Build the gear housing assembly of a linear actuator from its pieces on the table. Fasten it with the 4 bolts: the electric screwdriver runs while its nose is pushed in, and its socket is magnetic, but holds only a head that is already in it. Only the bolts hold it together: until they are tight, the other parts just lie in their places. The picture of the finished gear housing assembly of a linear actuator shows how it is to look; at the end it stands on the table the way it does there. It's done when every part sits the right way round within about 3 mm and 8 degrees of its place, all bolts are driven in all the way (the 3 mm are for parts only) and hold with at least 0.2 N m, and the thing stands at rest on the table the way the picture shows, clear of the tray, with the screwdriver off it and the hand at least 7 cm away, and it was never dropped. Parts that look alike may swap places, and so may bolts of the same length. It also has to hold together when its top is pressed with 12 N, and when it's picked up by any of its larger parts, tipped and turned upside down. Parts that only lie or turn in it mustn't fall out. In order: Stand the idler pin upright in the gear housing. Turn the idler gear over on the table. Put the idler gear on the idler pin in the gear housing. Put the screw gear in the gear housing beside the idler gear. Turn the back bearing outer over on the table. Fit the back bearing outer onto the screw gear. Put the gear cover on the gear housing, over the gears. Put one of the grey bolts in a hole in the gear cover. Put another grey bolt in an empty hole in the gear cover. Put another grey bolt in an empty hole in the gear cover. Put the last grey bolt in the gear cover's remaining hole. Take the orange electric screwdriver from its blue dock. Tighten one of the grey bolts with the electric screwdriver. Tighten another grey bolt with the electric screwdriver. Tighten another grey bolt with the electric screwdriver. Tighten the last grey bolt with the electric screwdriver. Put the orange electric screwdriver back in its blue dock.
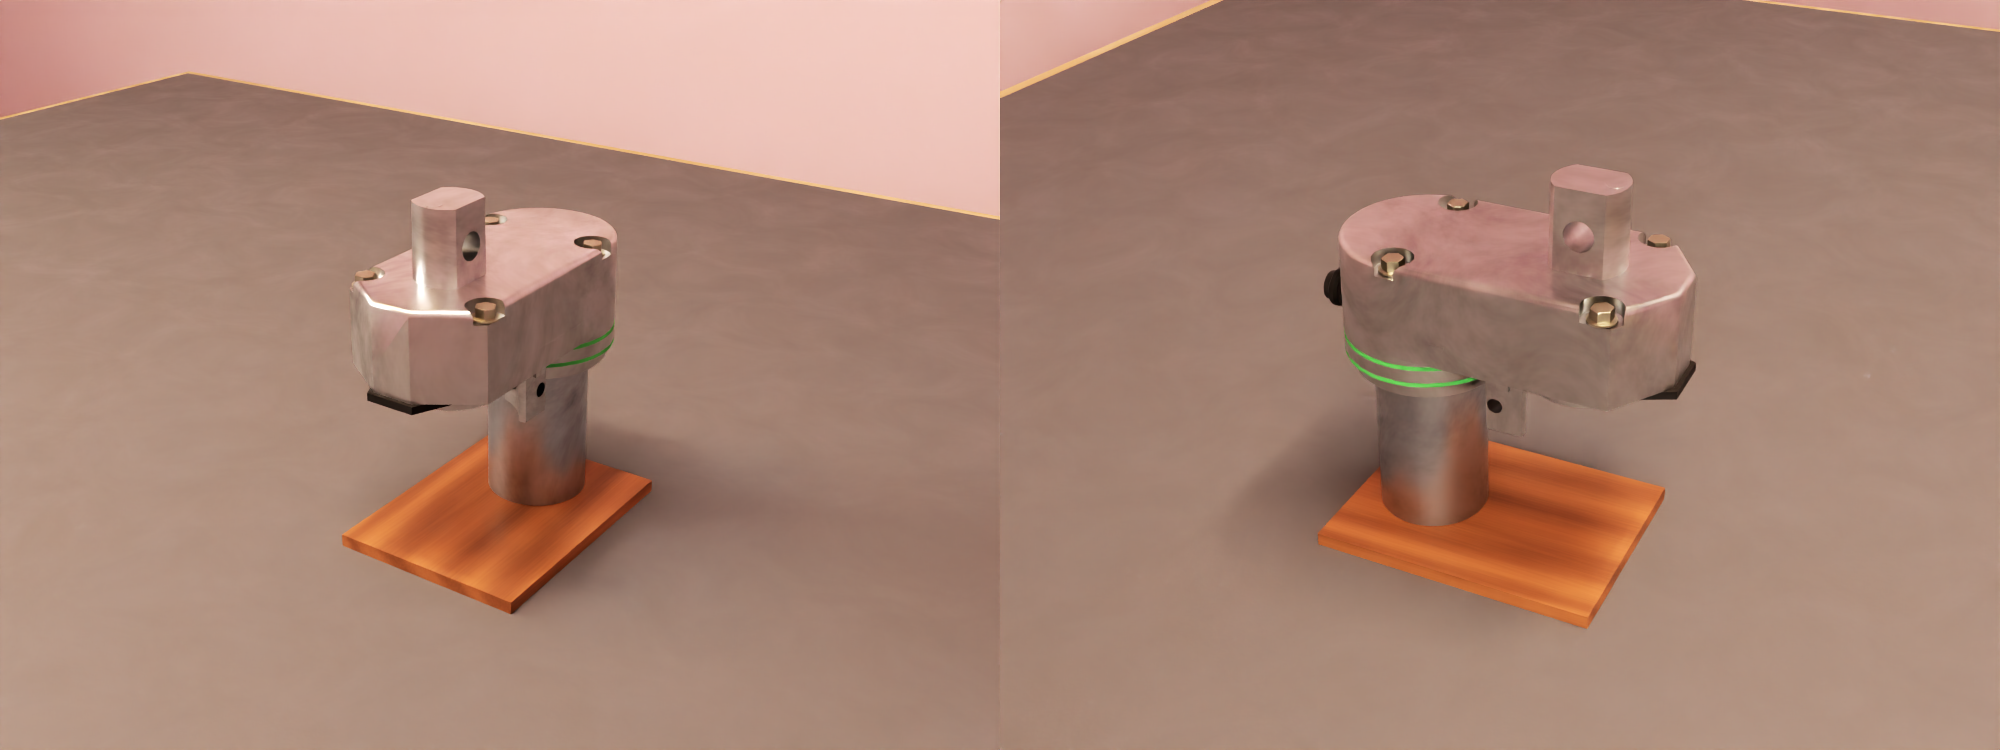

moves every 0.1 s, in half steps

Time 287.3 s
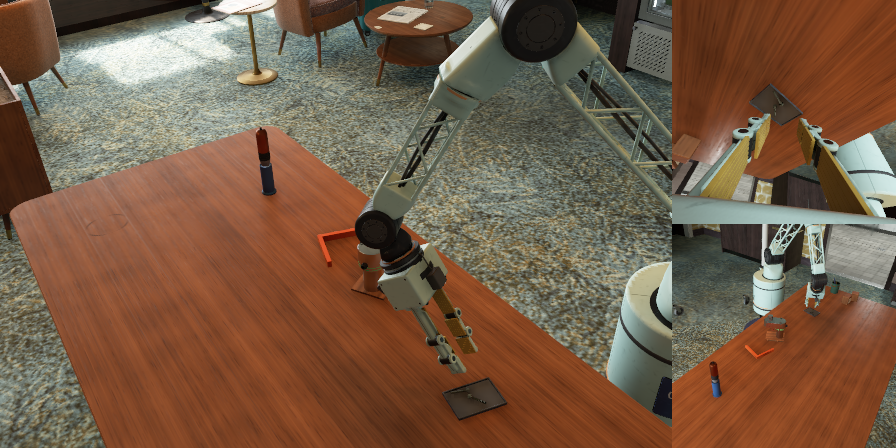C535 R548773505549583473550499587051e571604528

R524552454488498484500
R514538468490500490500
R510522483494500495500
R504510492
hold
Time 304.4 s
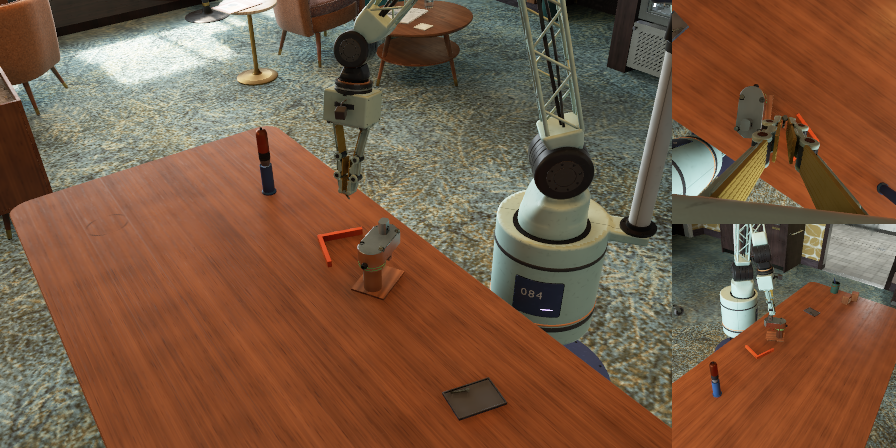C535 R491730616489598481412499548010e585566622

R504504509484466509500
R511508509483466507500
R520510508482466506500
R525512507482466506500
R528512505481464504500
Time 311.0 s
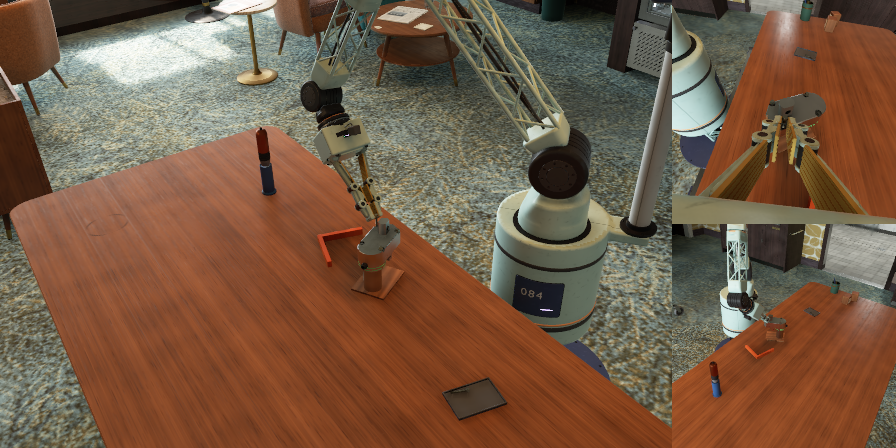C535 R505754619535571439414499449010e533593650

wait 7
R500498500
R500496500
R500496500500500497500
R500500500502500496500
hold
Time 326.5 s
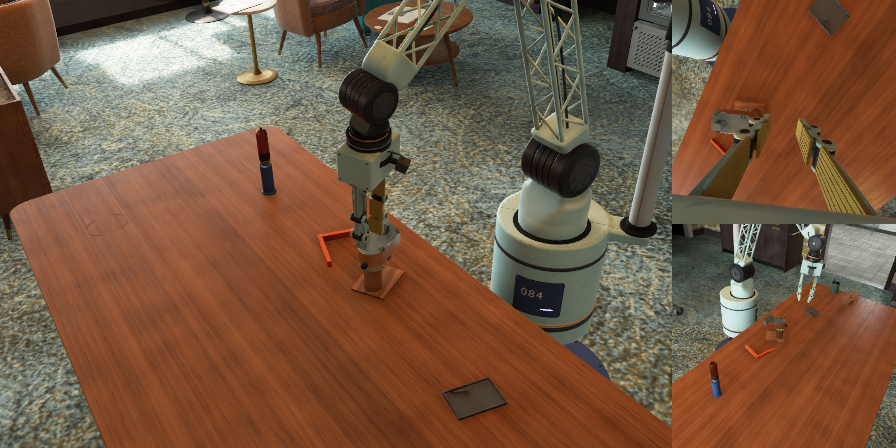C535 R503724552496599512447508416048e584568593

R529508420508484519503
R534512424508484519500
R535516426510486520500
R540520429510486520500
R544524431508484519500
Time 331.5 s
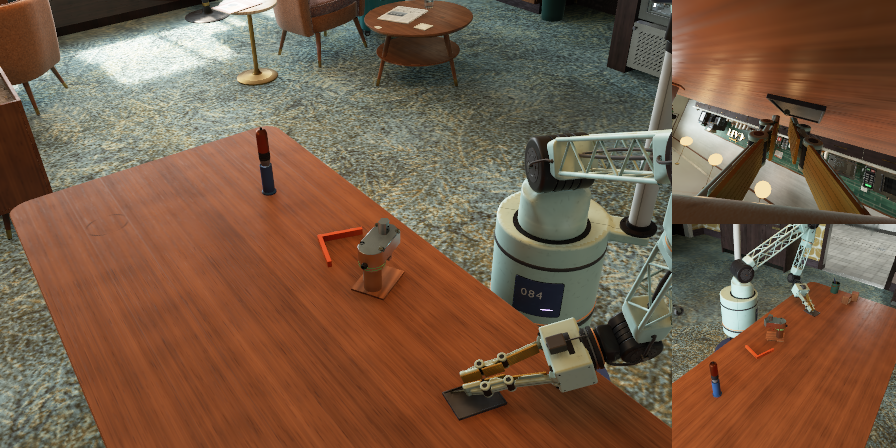C535 R555787500406534500506516402019e636643478

R500510500
R499510498
R500510500
R500510500
R500508500
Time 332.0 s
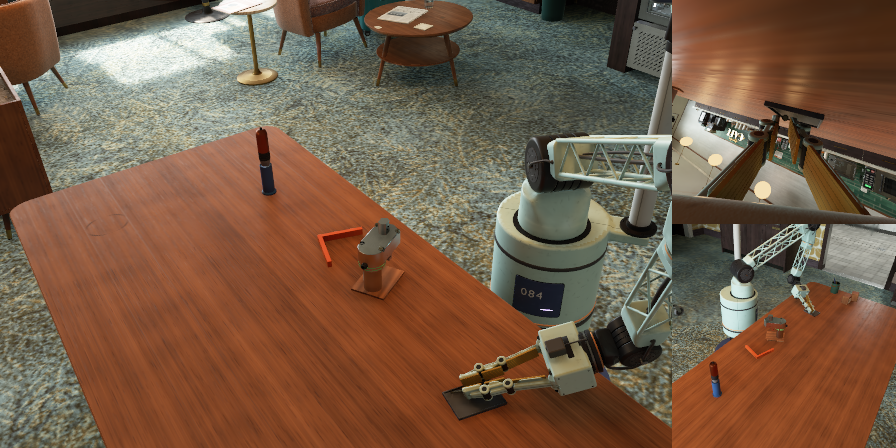C535 R555790500406534500506516402019e636646476

R500508500
R500500500
hold
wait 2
R500500500
hold
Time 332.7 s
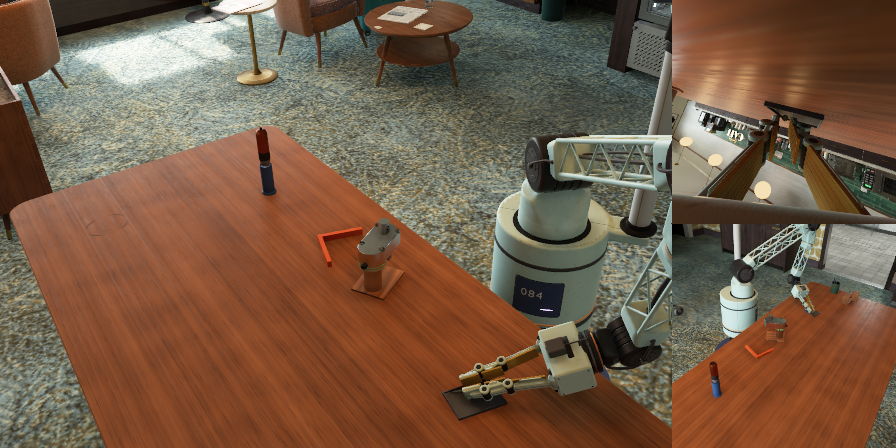C535 R555790500406534499506516402018e636646476

R500500500500500500482
hold
hold
hold
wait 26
R500498500
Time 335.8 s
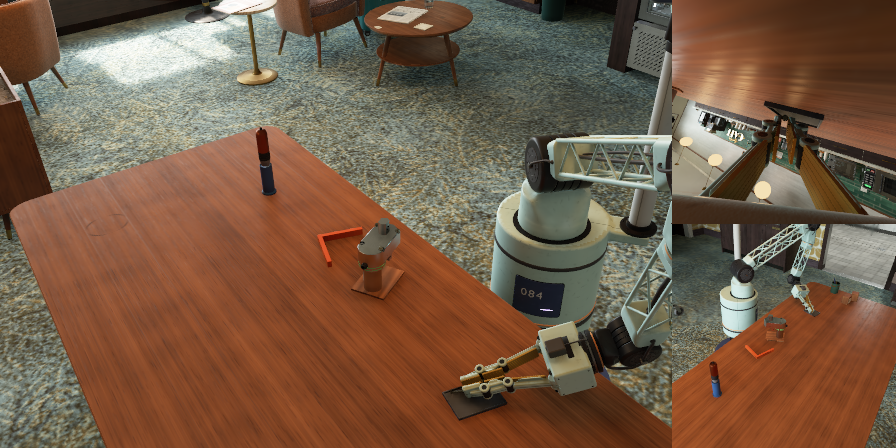C535 R555790500406534499506516402010e636646476

R500494500
R500486500
R497476500500502497500
R493464497501504494500
R484448494499506488500
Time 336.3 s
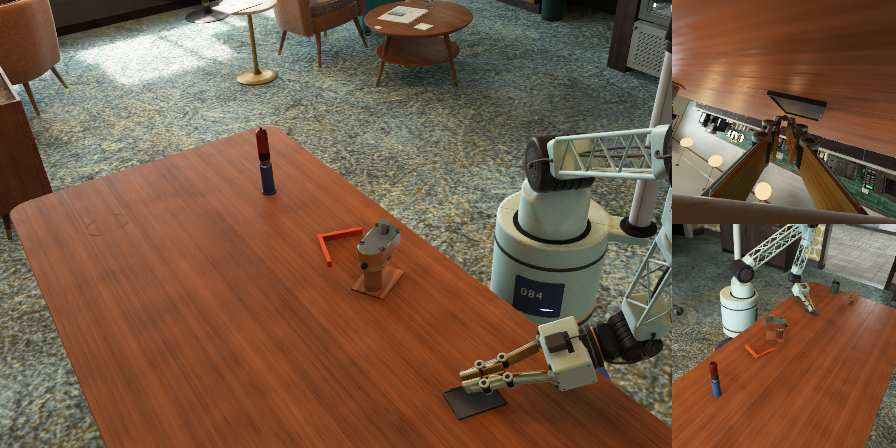C535 R554785500406535501506517402010e634639480

R474440491498508484500
R465438488498510480500
R458442483497512478500
R454444484497514478500
R443446489496514473500
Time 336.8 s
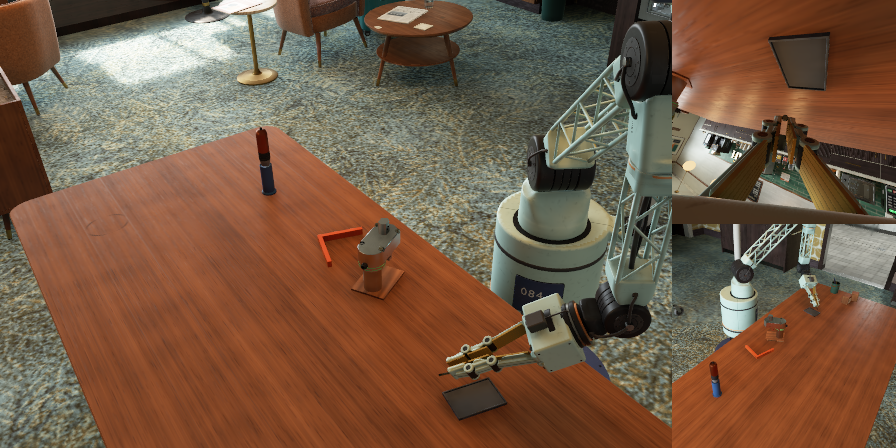C535 R545770497415551509498515401010e618610503

R433448496495514472500
R425454512494514470500
R424460527494514470500
R423466543492512471500
R424472552491512474500
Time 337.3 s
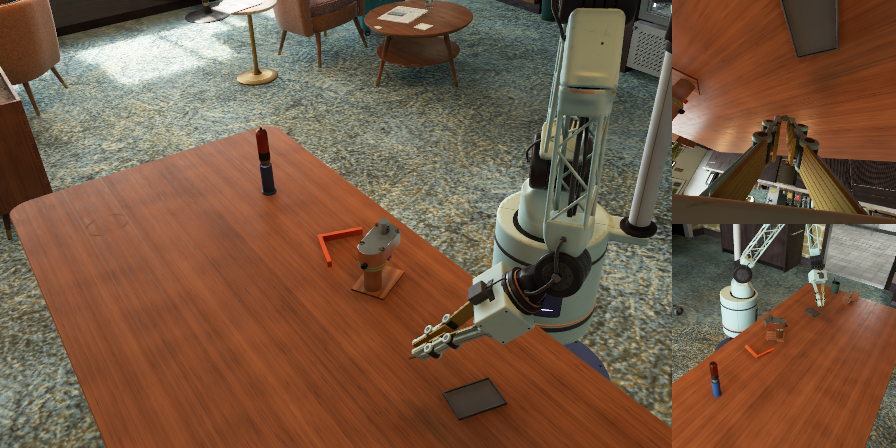C535 R526759501433572517488512401010e596589531

R429474558493512476500
R433476565494512477500
R437474570492512479500
R439476573492512479500
R441476576494512477500
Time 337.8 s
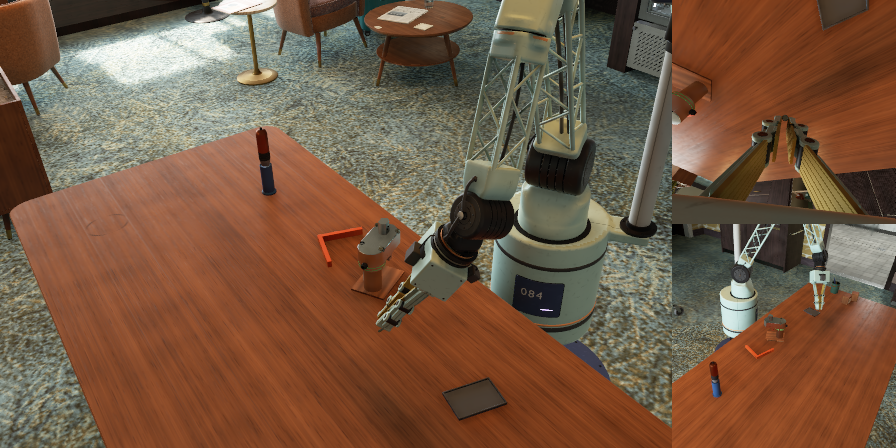C535 R509752518452586517480508402010e583579556

R444476577495512479500
R448476579493512480500
R456476583493512480500
R461476587493510480500
R466476590493510480500
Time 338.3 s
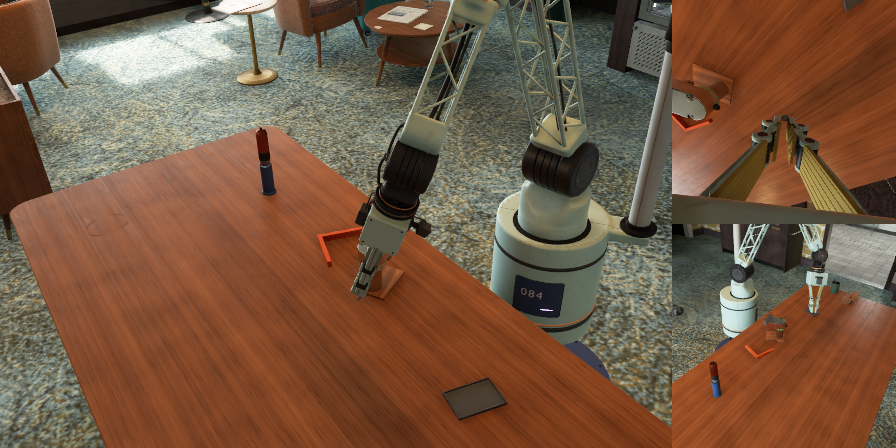C535 R496746539472595514472505404010e576574577

R473478593493510480500
R479478594493512480500
R488478597493512480500
R498482600494510477500
R508486600494510477500
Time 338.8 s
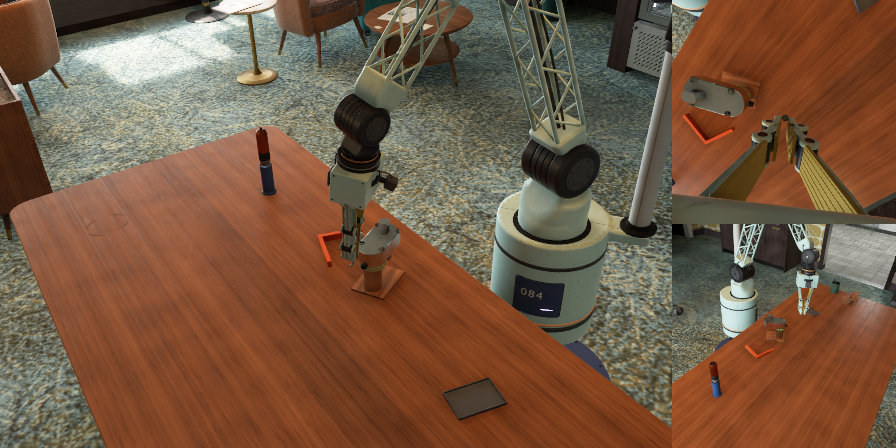C535 R492740564491599506464502407010e573571594

R514492598493512476500
R517498596491512477500
R515506593490512475500
R509512585491512474500
R500516576491510474500
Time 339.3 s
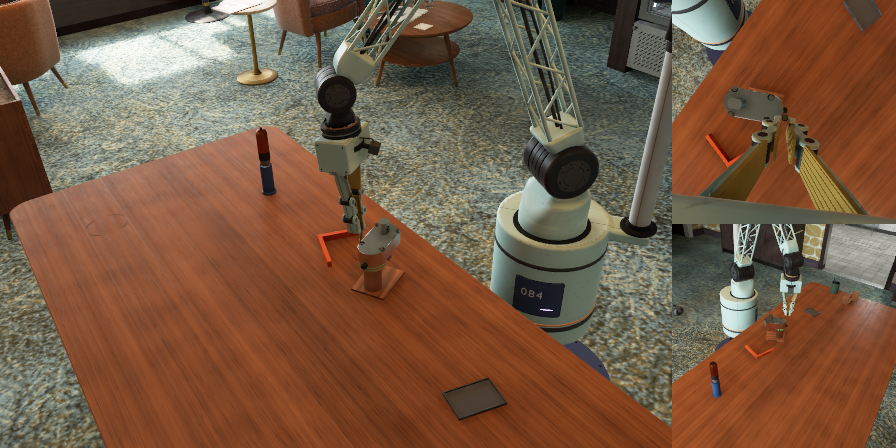C535 R495740588511599494454500411010e567572608

R496516557493508480500
R493514539495504486500
R497508520500502493500
R499504508
hold
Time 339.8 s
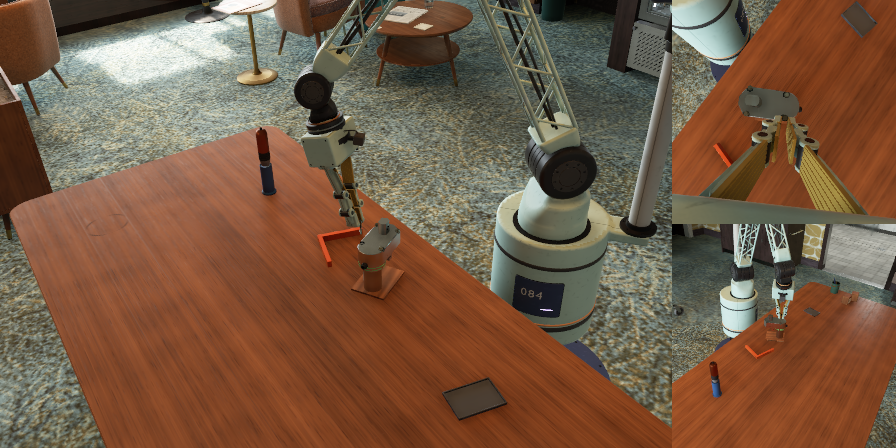C535 R494743597522597488450500413010e557576614

hold
hold
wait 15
R500502500
R500504500
R500508500
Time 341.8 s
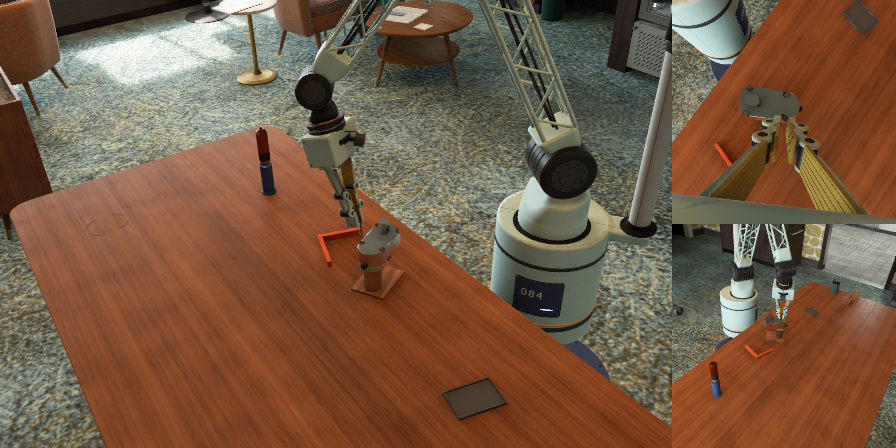C535 R494743597521597489451501413010e557576613

R501510502
R501510502
R501510502
R500512500
R500512500
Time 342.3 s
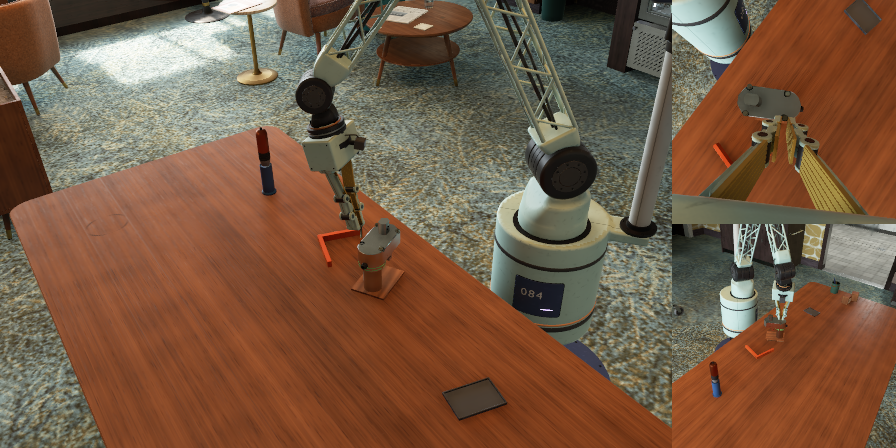C535 R494746598521597489451501413010e555576613

R501512502
R501512502
R500512500
R500510500
R500510500
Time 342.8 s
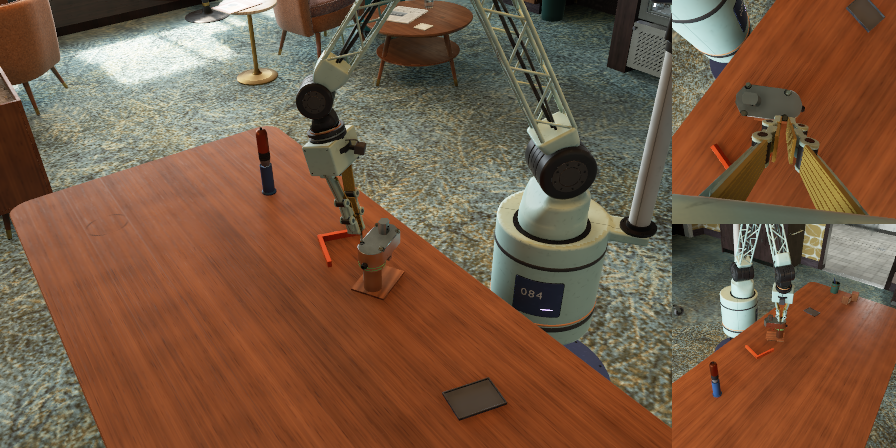C535 R494749598521597489451501413010e553577613

R500510500
R500510500
R500506500
R500504500
R500504500
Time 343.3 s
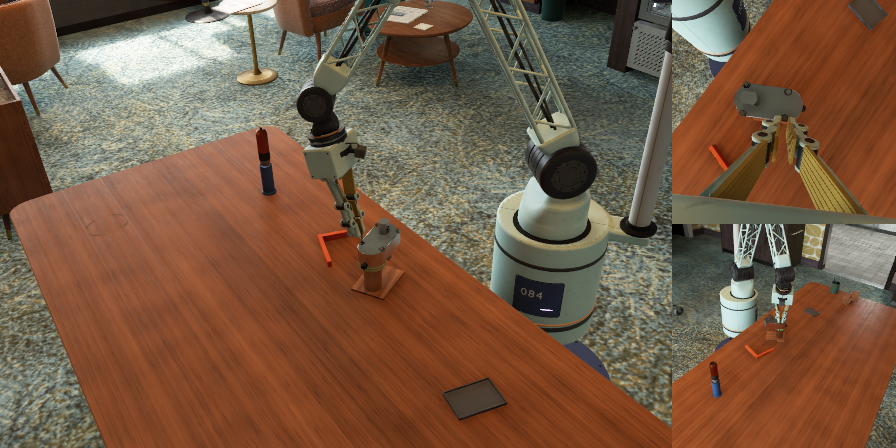C535 R494751598521597489451501413010e552578613

hold
R500502500
R500502500
R500504500
R500504500
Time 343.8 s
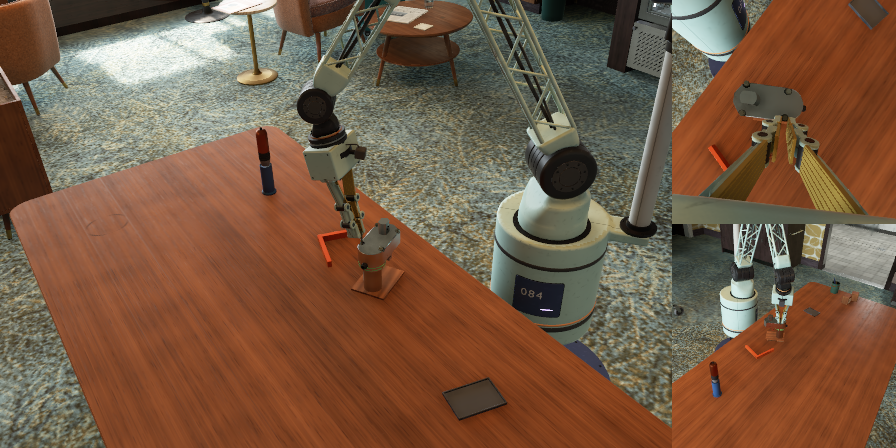C535 R494752598521597489451501413010e551578613

hold
R500504500
R500506500
R500508500
R500510500
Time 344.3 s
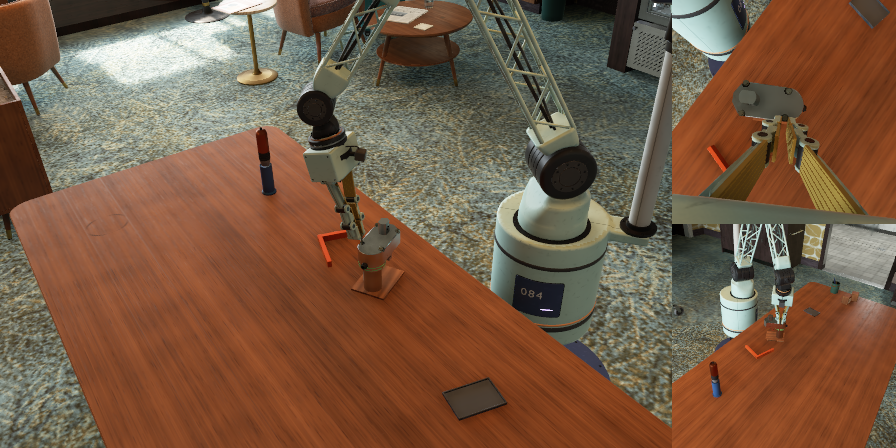C535 R494753598521597489451501413010e550579613

R500512500
R499512498
R500510500
R500510500
R500510500
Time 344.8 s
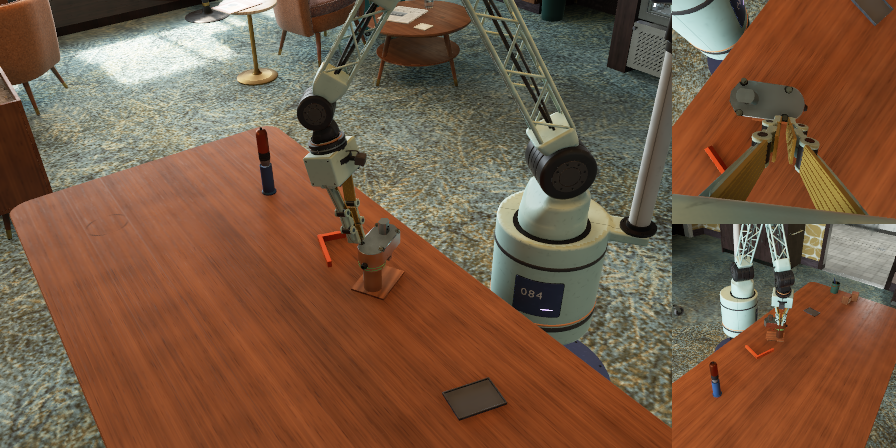C535 R494756598521597489451501413010e548580613

R500508500
hold
R500502500
hold
hold
hold
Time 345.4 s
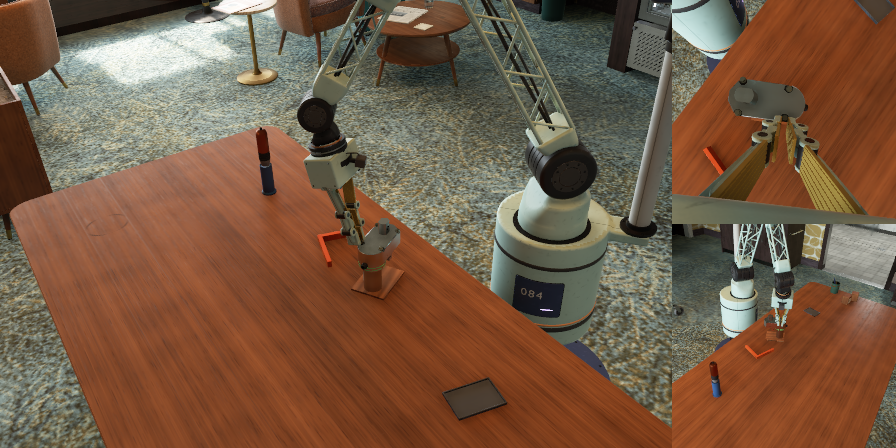C535 R494757598521597489451501413010e547581613

hold
R500500500500500500514
R500500500500500500511
hold
hold
hold
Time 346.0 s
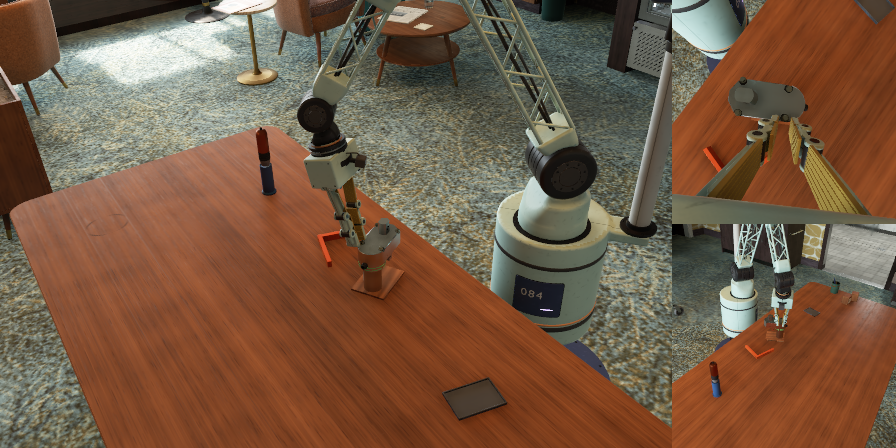C535 R494757598521597489451501413021e547581613

hold
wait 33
R500494500
R500488500
R501474502
R502462499
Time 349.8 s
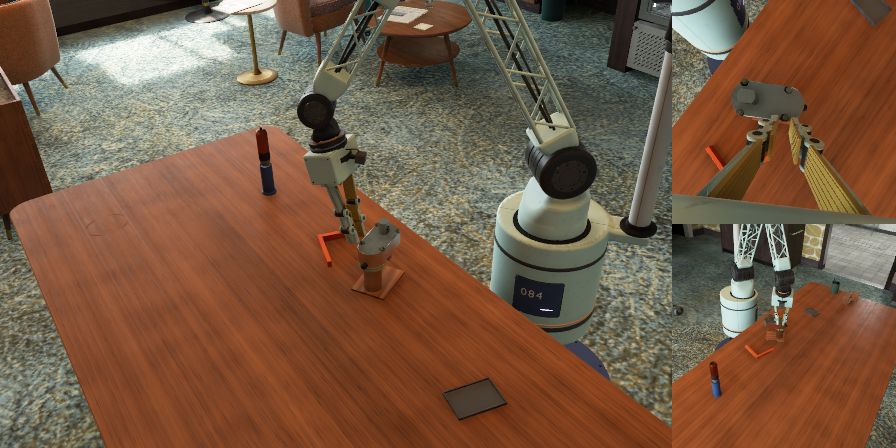C535 R494753598521597489451501413022e549579613

R503444500
R498432501
R498416501
R500408500
R500410500
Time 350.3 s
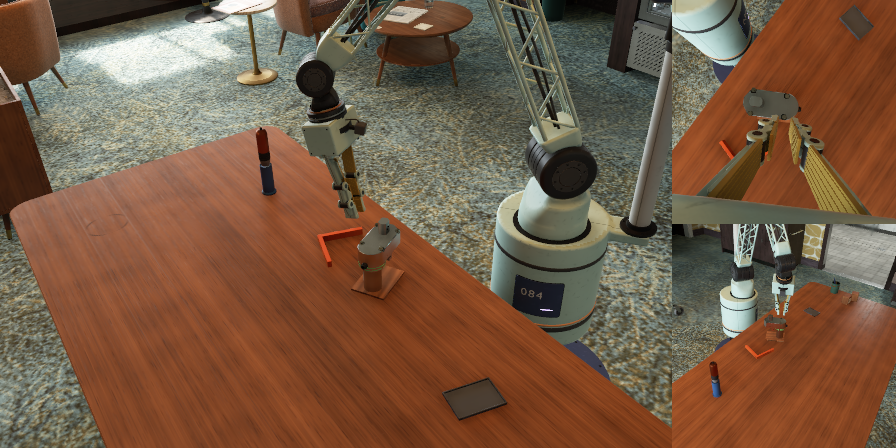C535 R494733598520597489450500413022e563573614

R500420500
R499440498
R502460499
R499480498
hold
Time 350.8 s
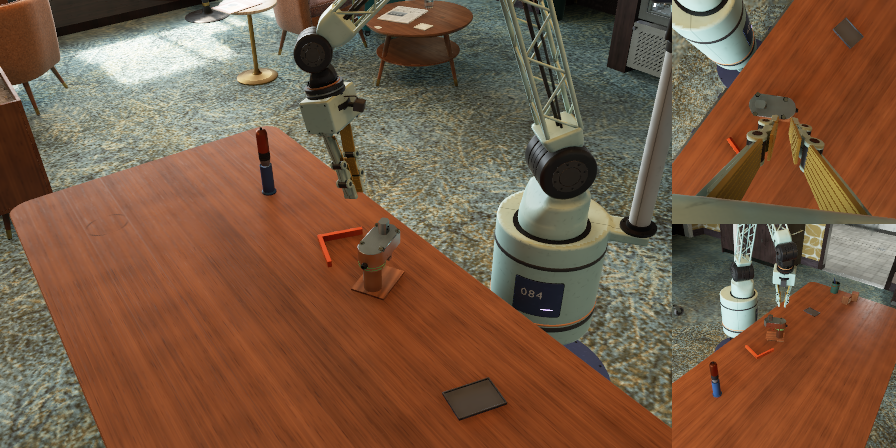C535 R494721598520597489450501413022e572570614

hold
hold
hold
hold
B499499500
B497495500
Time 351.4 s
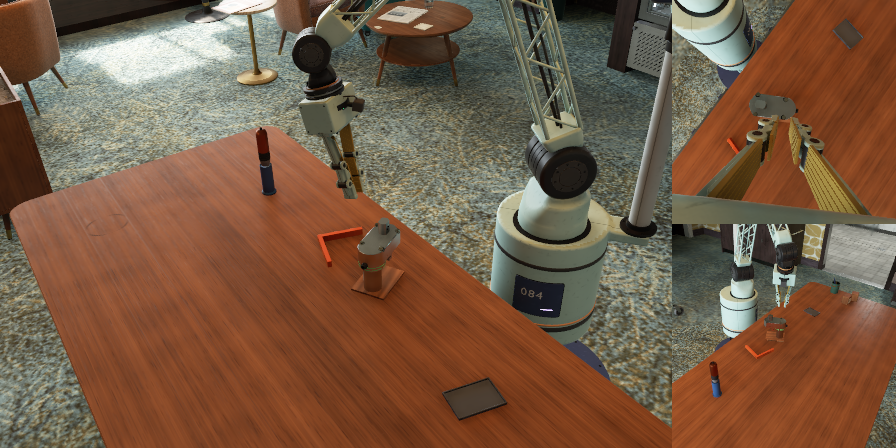C535 R494721598521597489451501413022e572570614

B492489501
B487482501
B482474502
B477468502
R500500503 B473463502
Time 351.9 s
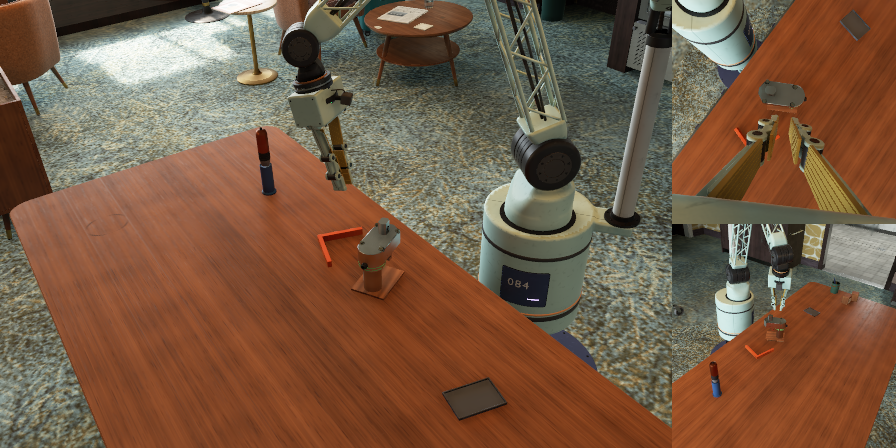C535 R486721610521597489451501413022e565570625

B470458502
B467453503
B463448503
B460445504
B458443504
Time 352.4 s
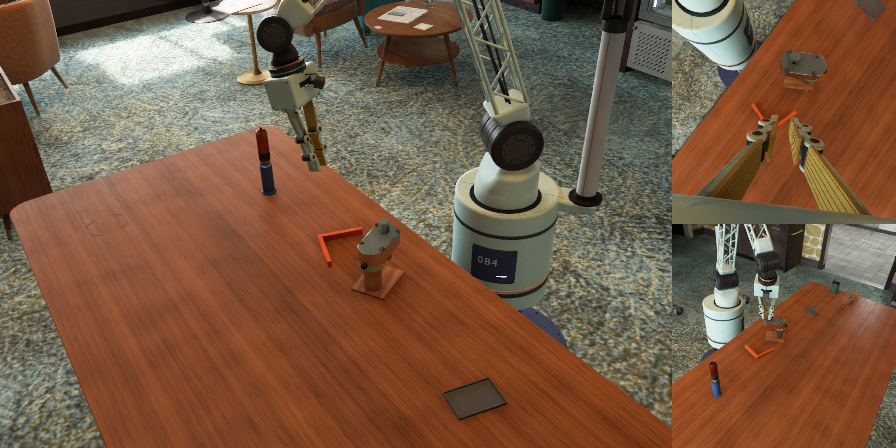C535 R469721635521597489452501412022e549570650

B457441504
B456440503
B455439503
B456440504
B457442504
